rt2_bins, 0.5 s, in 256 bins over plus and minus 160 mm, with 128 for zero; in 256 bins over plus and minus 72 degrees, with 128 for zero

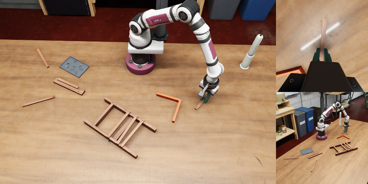R 237 335 13, 0 0 -100, 65 76 0, 14. Camera 903 62 1084, -55 -5 -84, -6 100 -3

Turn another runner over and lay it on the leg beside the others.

0 127 127 139 128 128 128 225
